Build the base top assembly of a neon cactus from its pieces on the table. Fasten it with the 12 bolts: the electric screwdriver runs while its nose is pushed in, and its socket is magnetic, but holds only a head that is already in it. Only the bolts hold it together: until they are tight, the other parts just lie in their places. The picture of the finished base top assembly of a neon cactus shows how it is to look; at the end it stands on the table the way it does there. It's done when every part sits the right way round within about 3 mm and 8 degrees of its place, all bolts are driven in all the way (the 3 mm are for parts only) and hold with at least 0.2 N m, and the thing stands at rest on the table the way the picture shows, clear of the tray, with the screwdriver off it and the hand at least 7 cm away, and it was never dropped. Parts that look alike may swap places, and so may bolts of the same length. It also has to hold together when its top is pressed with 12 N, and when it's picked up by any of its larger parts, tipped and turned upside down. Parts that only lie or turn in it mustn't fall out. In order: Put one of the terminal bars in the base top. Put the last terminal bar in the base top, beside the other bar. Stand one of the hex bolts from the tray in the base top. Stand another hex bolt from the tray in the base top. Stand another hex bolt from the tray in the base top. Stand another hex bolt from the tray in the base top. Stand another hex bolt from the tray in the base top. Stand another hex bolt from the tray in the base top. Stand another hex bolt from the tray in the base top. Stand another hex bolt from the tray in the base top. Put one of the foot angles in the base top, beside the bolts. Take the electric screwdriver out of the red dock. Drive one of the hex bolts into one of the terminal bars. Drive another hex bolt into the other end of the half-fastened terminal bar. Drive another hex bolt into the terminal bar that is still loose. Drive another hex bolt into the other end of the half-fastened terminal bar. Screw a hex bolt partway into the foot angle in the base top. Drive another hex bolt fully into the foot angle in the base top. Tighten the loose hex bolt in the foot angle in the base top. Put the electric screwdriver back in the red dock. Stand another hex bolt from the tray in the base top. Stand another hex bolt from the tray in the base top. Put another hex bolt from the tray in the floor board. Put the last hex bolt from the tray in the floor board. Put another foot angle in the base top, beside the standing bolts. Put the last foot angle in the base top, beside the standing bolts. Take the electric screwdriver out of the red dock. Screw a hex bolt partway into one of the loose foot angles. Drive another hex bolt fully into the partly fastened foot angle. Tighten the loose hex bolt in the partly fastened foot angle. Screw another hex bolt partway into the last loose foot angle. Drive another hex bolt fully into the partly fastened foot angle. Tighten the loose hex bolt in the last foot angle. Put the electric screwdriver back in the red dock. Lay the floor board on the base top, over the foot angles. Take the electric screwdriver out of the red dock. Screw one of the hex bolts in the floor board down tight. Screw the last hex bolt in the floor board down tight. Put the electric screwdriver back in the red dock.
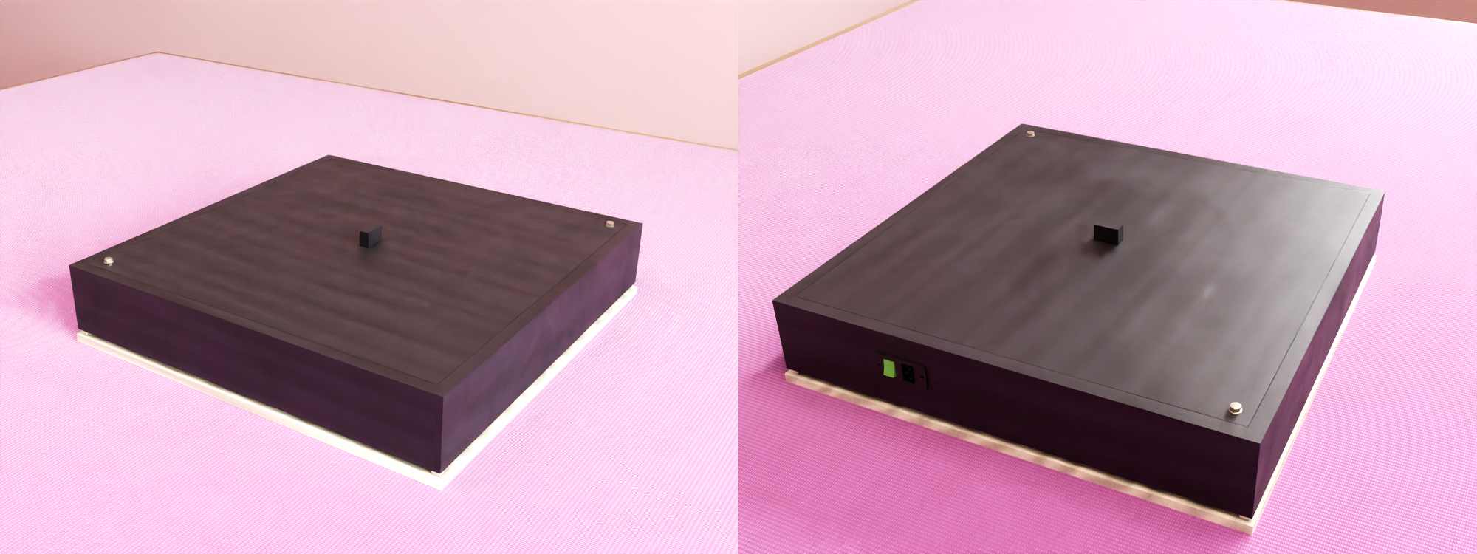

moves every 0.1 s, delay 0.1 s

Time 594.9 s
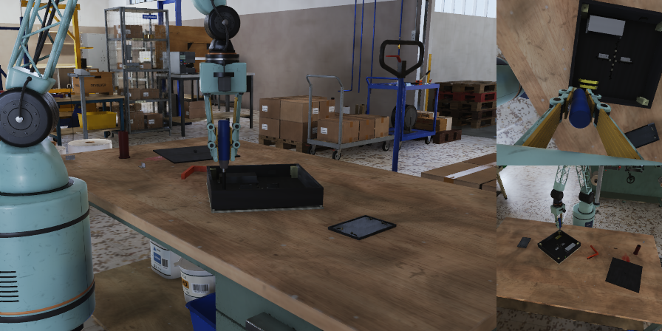C512 R482564580500600501599500513031e416383564

hold
hold
hold
hold
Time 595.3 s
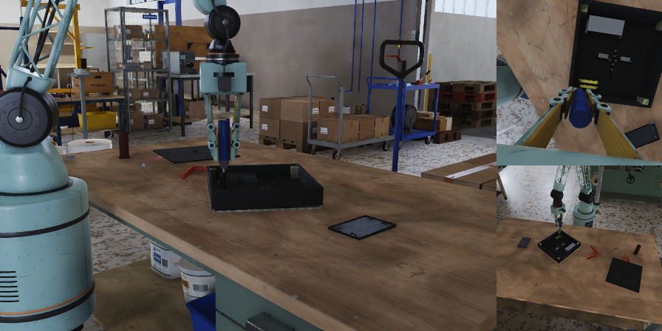C512 R482564580500600501599500513031e416383563

R500501500
R500499500
R500498500
hold
hold
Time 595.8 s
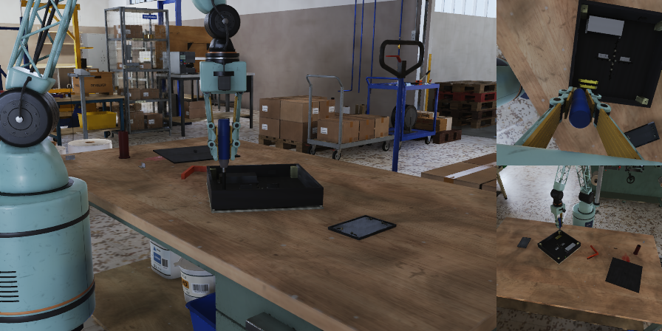C512 R482564580500600501599500513031e415383563

hold
hold
hold
hold
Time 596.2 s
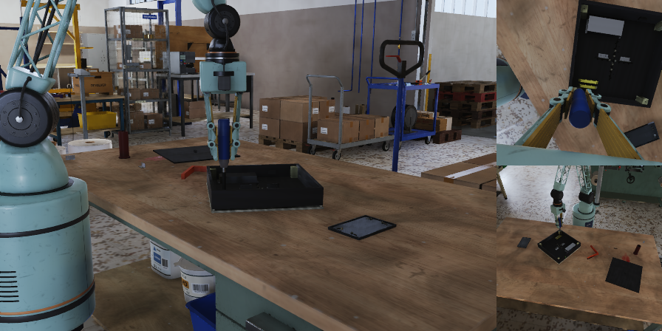C512 R482564580500600501599500513031e415383563

hold
hold
hold
hold
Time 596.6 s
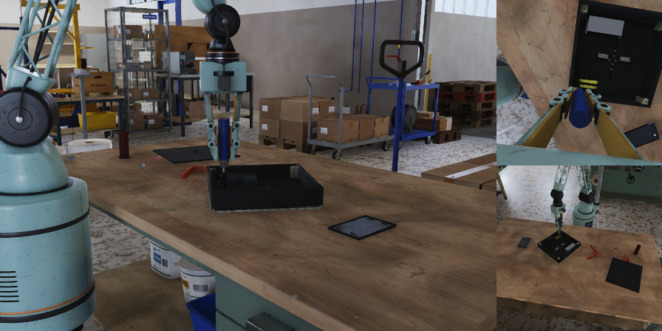C512 R482564580500600501599500513031e415383563

hold
hold
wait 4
R501493501
R502484501
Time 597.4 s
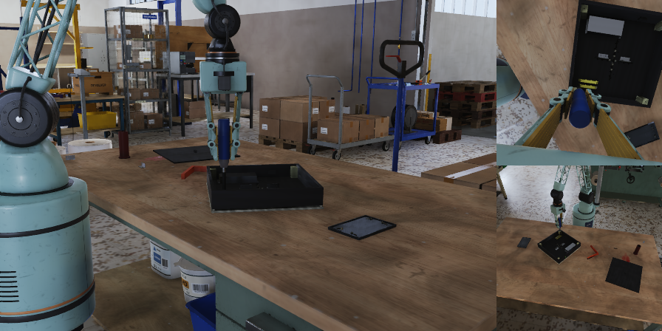C512 R482563580500600501599500512031e415383563

R511482509
R523489520
R532497528
R534499530
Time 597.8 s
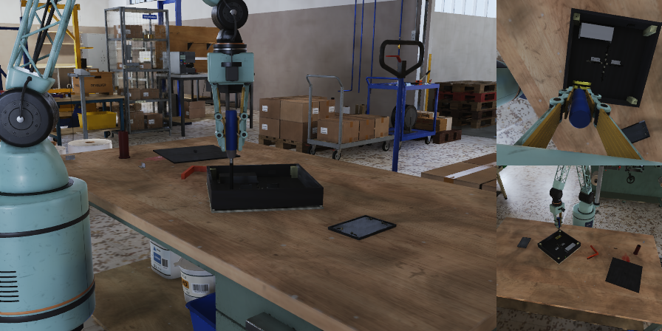C512 R491558587499600500599501512031e417384566

R534499531
R533499530
R529500526
R525501520
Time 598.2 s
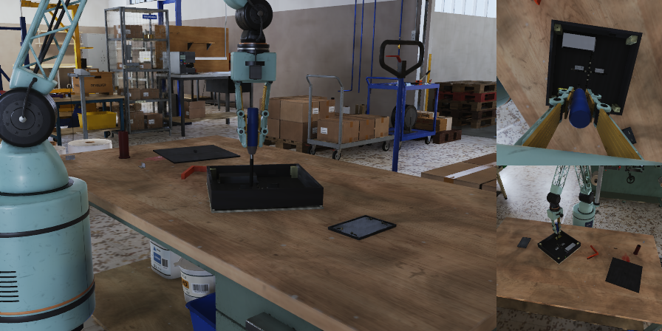C512 R505558600499600499599501513031e427389573

R516505512
R506509506501500498500
R501508502
hold
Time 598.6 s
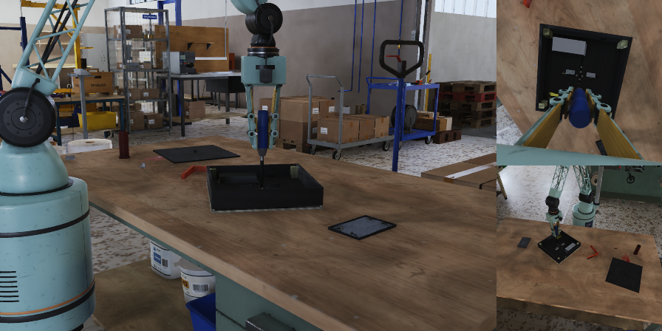C512 R509561603500600500599500513031e432391576

hold
hold
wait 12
R500500500
R500502501
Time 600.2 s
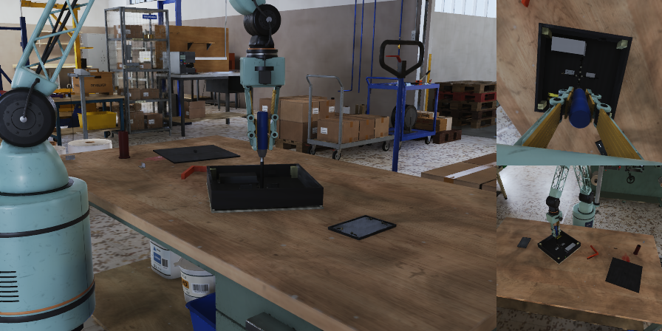C512 R509561603501600500599499513031e432391575

R499505501
R499505501
R500504500
R500503500
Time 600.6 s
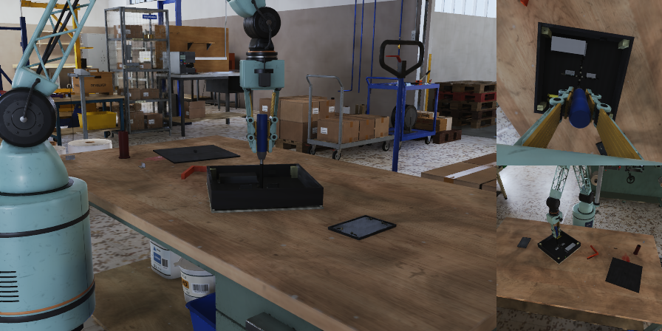C512 R509563604501600500599499513031e433392576

R500504500
R500504500
hold
hold
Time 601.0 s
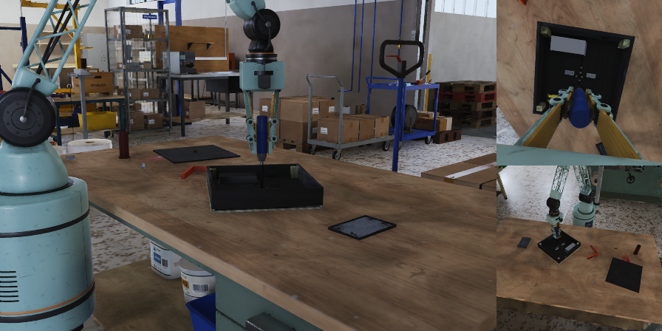C512 R509564603501600500599499513031e433392576

R500501500
R500496500
R499490500
R499485500
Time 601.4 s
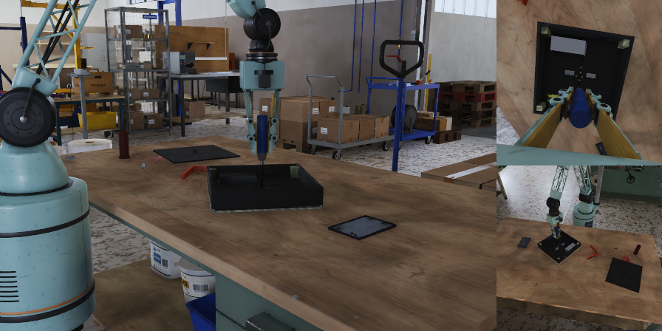C512 R509563603501600500599499513031e432391576

R499481500
R500483500
R501486500
R501492500
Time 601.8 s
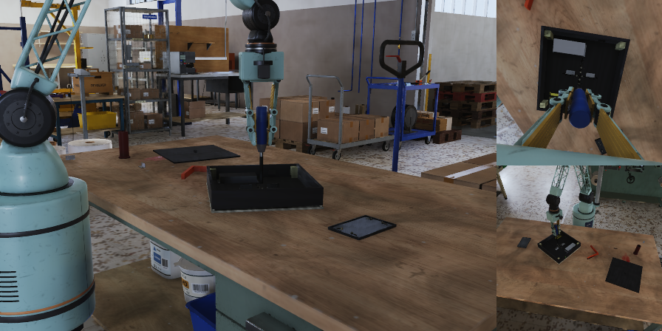C512 R509556603501600501599499513031e427389574

hold
hold
hold
hold
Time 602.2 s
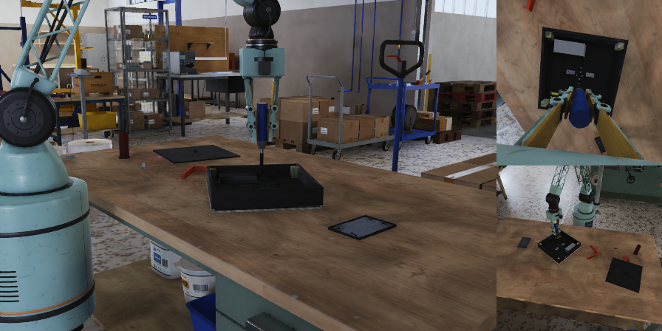C512 R509555603501600500599499513031e427389574

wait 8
R499501502
R499505506
R499508508
R500507507
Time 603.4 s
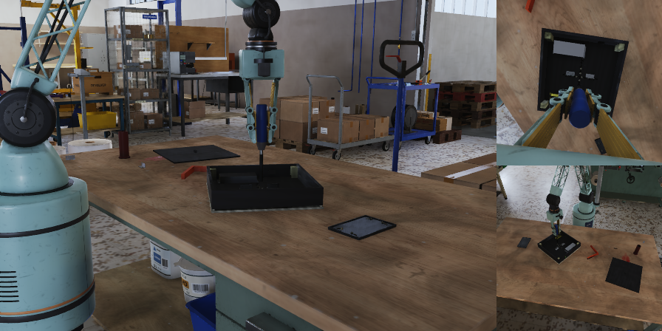C512 R508557606501600500599499513031e429390576

R500504504
hold
hold
hold
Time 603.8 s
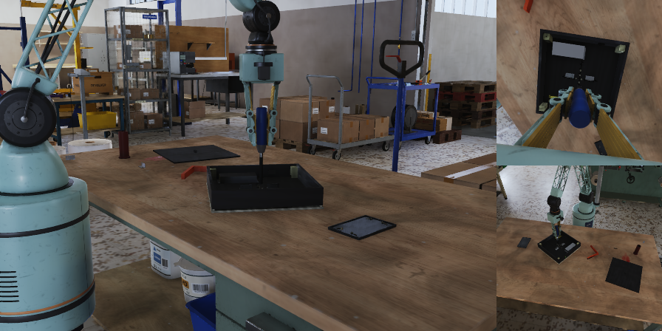C512 R508558607501600500599499513031e430390576

hold
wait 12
R500503497
R501508492
R502510492
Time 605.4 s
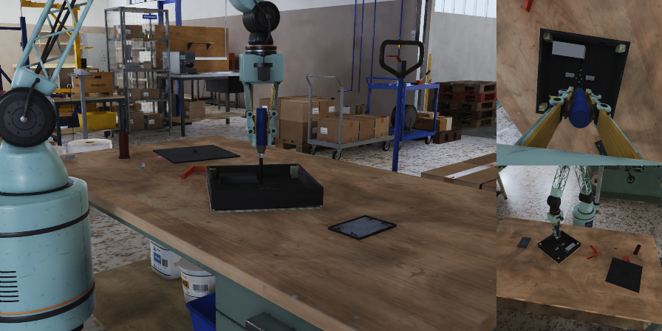C512 R509560605501600500599499513031e431391576

R501508494
R499507497
R499506499
R500505501
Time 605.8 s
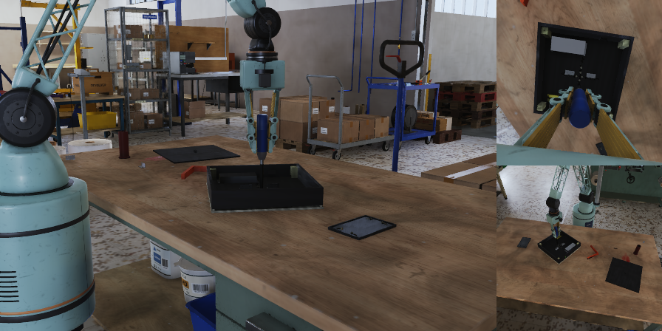C512 R509564603501600501599499512031e433392576

R501504501
R501505500
hold
hold
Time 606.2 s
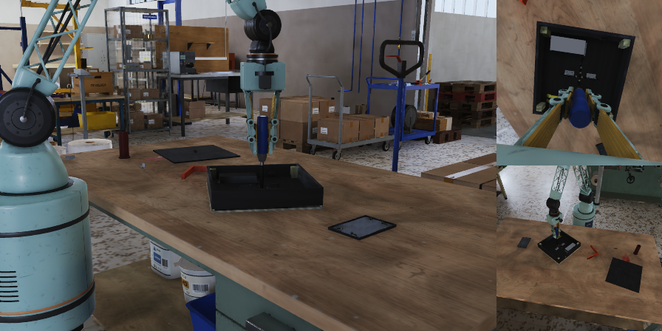C512 R509565604501600501599499513031e434392576

hold
R500497501
R499490501
R499484500
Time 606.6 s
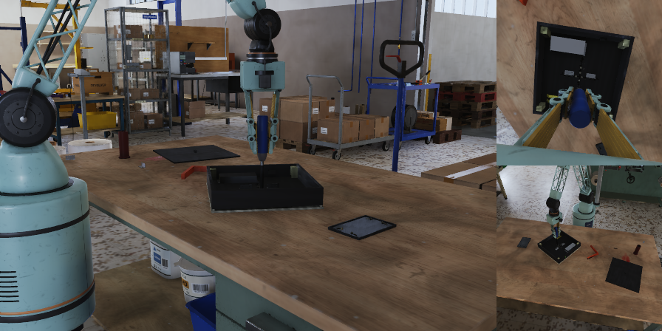C512 R509563604501600500599499513031e433392576

R500481500
R501482500
R501486500
R500490500
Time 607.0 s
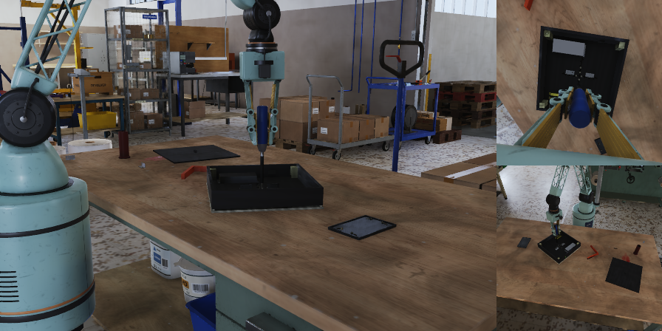C512 R509556604501600500599499513031e428389574

hold
hold
hold
hold
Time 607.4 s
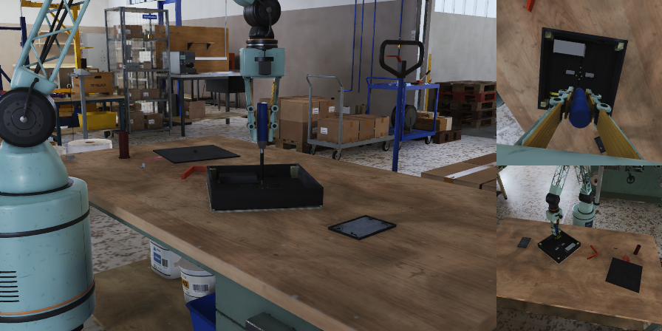C512 R509555604501600500599499513031e427389574

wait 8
R499499498
R495499490
R489499481
R482499472
R479501468
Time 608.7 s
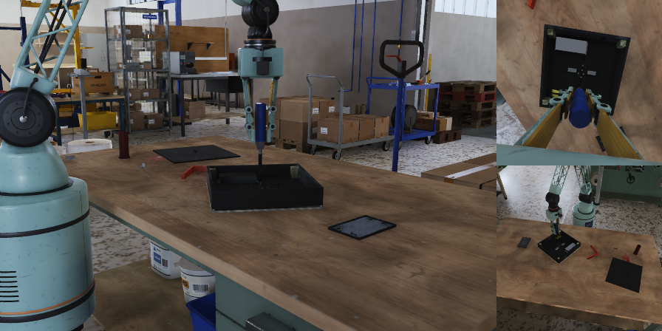C512 R506555598501600501599499513031e424387570

R482503472
R488508480
R494511490
R499511498
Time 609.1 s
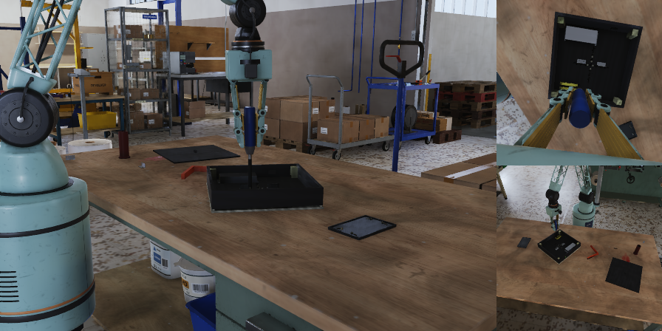C512 R499558587501600502599499513031e422386566

hold
hold
hold
hold
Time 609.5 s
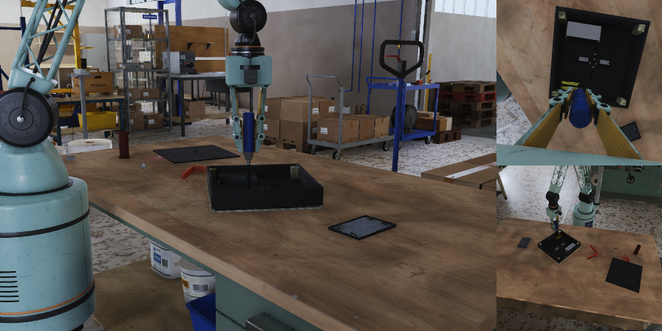C512 R499560588501600500599499513031e423386567

R500500499
hold
hold
hold
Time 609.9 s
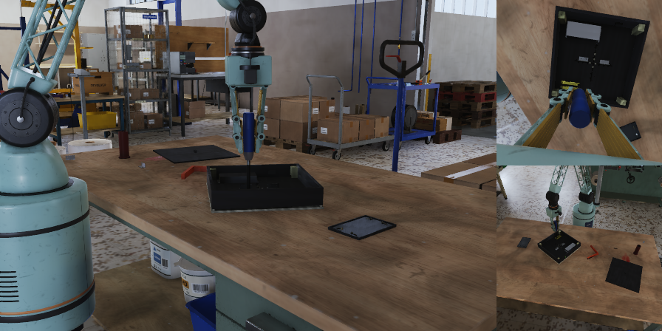C512 R499560587501600500599499513031e423386567

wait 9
R500500501
R500501501
R499502501
R499501500
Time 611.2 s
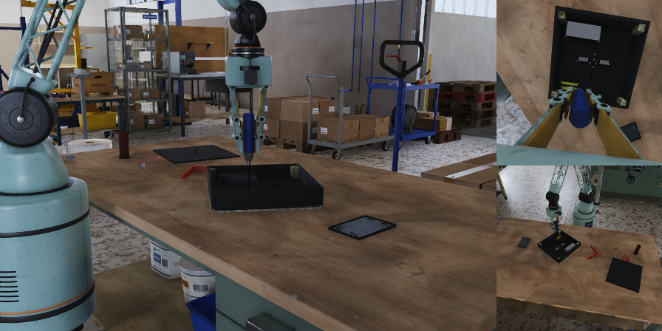C512 R499561588501600500599499513031e424387567

hold
hold
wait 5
R500501500
R500503500
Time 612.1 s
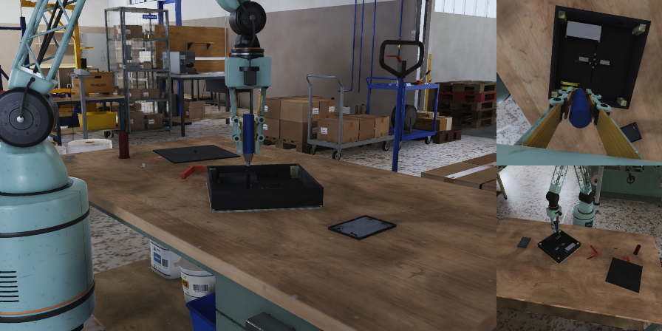C512 R499561588501600500599499513031e424387567

R500504500
R500502500
hold
R500500500
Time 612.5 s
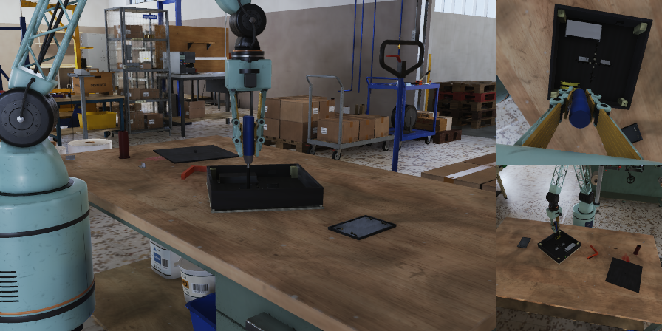C512 R499562588501600500599499513031e425387568

hold
hold
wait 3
R500502500
R500503500
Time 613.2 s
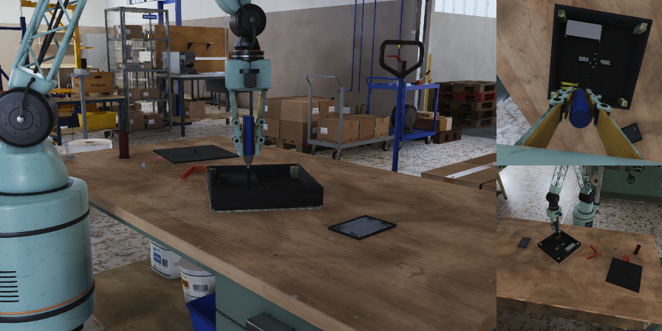C512 R499562588501600500599499513031e425387568

R499504500
R499504500
hold
R500503500
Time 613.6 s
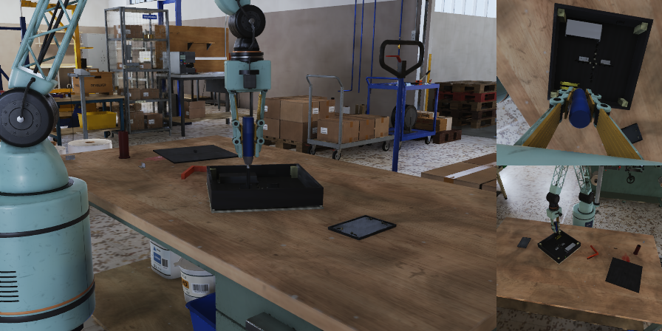C512 R499563588501600500599499513031e425387568

hold
R500503500
R500503500
hold
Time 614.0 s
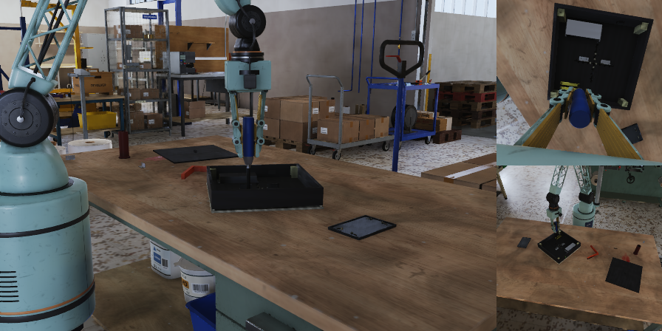C512 R499563588501600501599499513031e426387568

hold
hold
hold
hold
